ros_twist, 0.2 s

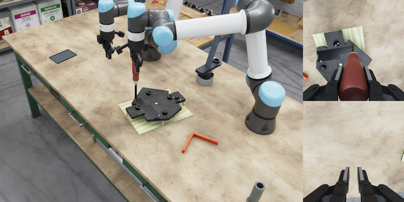R 439 -342 189, 0 0 -100, 16 99 0, 15. L 464 -80 262, 0 0 -100, -38 -93 0, 36. Camera 1241 849 1063, -53 -55 -64, -74 67 4

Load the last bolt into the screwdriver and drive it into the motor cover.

right_twist: {linear: {x: 0.000, y: 0.000, z: 0.000}, angular: {x: 0.00, y: 0.00, z: 0.00}}
right_gripper: {position: 0.015}
left_twist: {linear: {x: 0.000, y: 0.000, z: -0.007}, angular: {x: 0.00, y: 0.00, z: 0.00}}
left_gripper: {position: 0.000}
